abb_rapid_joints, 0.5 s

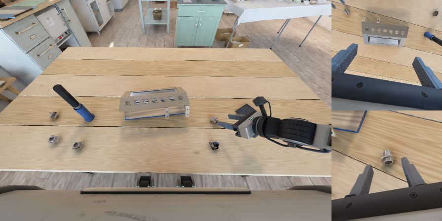R joints 87 89 -129 131 -155 21 -135, 358 -264 73, 58 38 -72, 55 -84 0, 56. L joints 135 12 -92 63 -51 115 -120, 400 52 528, 0 0 -100, 0 100 0, 110. Torso joints 398. Base. Head 0 55. Camera 112 0 500, 57 0 -82, 0 -100 0
T_ROB_R: MoveAbsJ [87.4,89.4,-129.4,131.1,-155.4,20.7,-134.8], vmax, fine, tool0;
T_ROB_R: g_MoveTo 56.4;
T_ROB_L: MoveAbsJ [135.5,11.9,-91.8,63.1,-51.3,115.5,-120.5], vmax, fine, tool0;
T_ROB_L: g_MoveTo 110.0;
Set_torso [397.8];
Set_base [0.0,0.0,0.0];
Set_head [0.0,55.0];

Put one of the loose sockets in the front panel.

T_ROB_R: MoveAbsJ [86.8,88.6,-129.6,130.5,-157.9,20.3,-132.3], vmax, fine, tool0;
